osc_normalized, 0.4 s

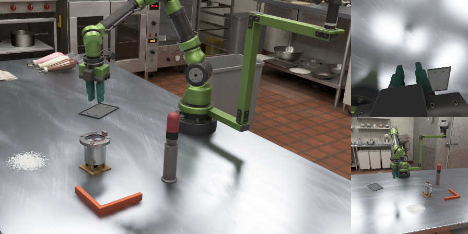R 352 -122 133, -9 -5 -99, 52 -86 0, 26. Camera 1037 1230 657, -57 -74 -36, -81 59 6

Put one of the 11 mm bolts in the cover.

[-0.164, -0.303, -0.105, -0.007, 0.033, -0.796, 0.45]
